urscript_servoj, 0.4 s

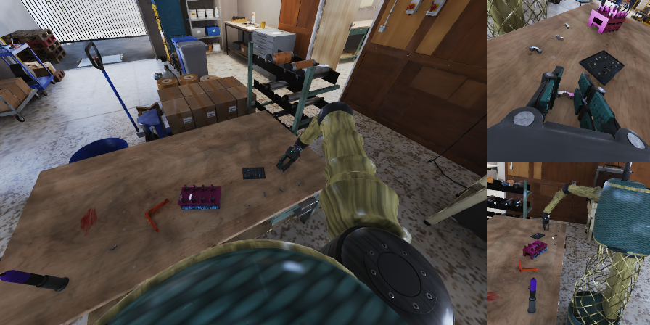R joints 91 44 5 55 24 -92 22, 641 -582 803, -23 85 -48, 97 26 0, 30. Torso joints 759. Base. Head -27 47. Camera 122 -38 1607, 61 -31 -73, -45 -89 0
servoj([1.5925, 0.7729, 0.0800, 0.9532, 0.4114, -1.5995, 0.3808])
rq_move(186)
set_torso([0.759])
set_base([0.000, 0.000, 0.0000])
set_head([-0.4715, 0.8190])

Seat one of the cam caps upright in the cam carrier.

servoj([1.5990, 0.8866, 0.1378, 1.0483, 0.5899, -1.5158, 0.4639])
rq_move(194)
set_base([0.000, 0.000, 0.0001])
